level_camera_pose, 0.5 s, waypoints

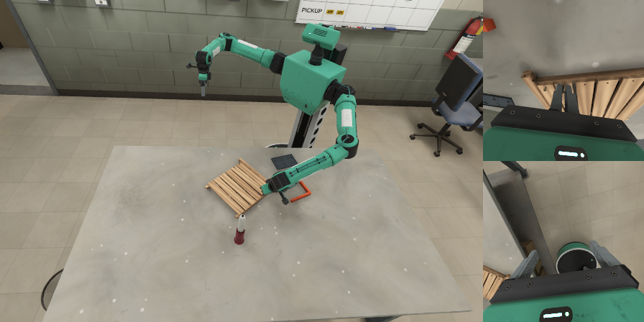R -173 875 1436, 0 100 0, -1 0 100, 106. L 213 1078 796, -17 92 36, -92 -1 -40, 6. Base. Camera 1127, 6 73 68, 100 -8 0
R457719609500600500499500600106 L553769449483592536408499460006 B500500500

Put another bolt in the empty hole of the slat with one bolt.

L553771449483592536408499460000
